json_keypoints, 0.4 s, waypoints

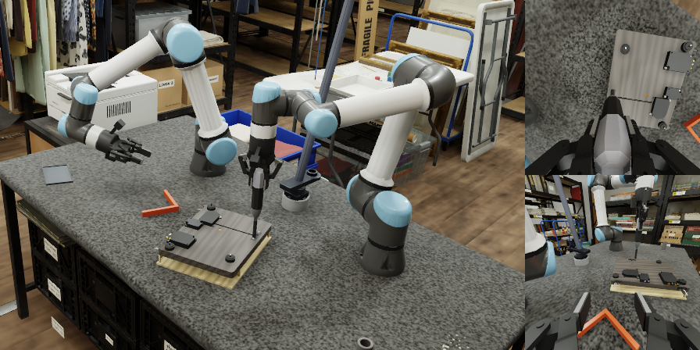R 449 -332 197, -49 84 -23, 87 50 1, 60. L 353 123 263, 1 2 -100, 50 -86 -1, 32. Camera 1482 1122 1032, -67 -59 -44, -69 72 9
{"right": {"points": [507.8, -432.7, 224.4, 414.6, -351.7, 196.8, 484.0, -311.4, 197.3]}, "left": {"points": [351.8, 120.6, 382.7, 366.2, 100.5, 262.4, 340.0, 145.7, 263.1]}}

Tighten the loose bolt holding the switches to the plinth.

{"right": {"points": [508.0, -432.5, 224.4, 414.7, -351.6, 196.9, 484.1, -311.2, 197.4]}, "left": {"points": [350.7, 120.6, 382.1, 362.8, 104.8, 261.9, 341.5, 141.4, 262.4]}}
